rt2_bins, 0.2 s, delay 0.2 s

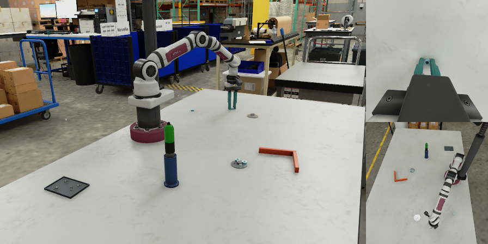R 182 501 14, 0 0 -100, 77 64 0, 17. Camera 748 -943 504, -49 80 -35, 86 51 -3

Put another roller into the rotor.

0 141 102 138 129 130 104 255
